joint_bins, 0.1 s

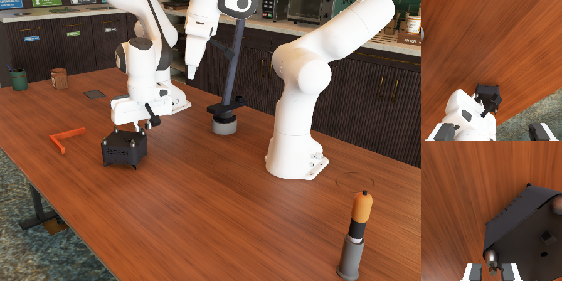R joints -9 21 55 140 -34 39 -187, 363 -15 871, -2 -11 -99, 99 -16 0, 20. L joints 32 -54 9 166 10 57 -14, 288 158 1085, 12 -13 -98, 73 68 0, 80. Camera 975 980 1368, -61 -66 -43, -74 67 1

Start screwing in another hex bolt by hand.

128 128 128 128 128 128 128 55 128 128 128 128 128 128 128 254
